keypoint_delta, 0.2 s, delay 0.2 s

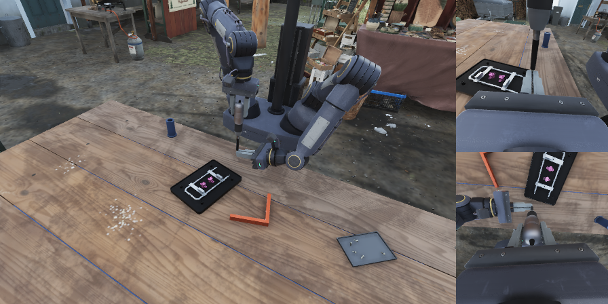R 49 424 751, 1 100 1, -94 0 35, 34. L 61 604 746, -85 27 45, 46 0 89, 2. Base. Camera 1474, 1 63 78, 100 -2 0

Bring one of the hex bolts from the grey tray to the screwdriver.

R502501500463500508531499490 L501500500497499496501499504 B500500500
